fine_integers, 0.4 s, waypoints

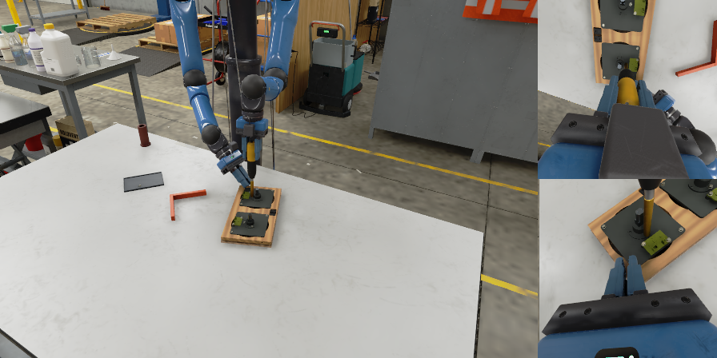R 565 107 41, 40 64 -66, 85 -53 0, 8. L 630 138 201, 15 -3 -99, -14 -99 1, 31. Base. Camera 1657 290 791, -83 -8 -55, -9 100 1
56518,10711,4121,-22278,-12431,-10059,826,63015,13761,20072,31066,-2214,2426,3059,0,0,0

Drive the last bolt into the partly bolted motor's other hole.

56466,10746,3694,-22321,-12450,-9973,921,63021,13843,19959,31135,-2235,2266,0,10,1,0
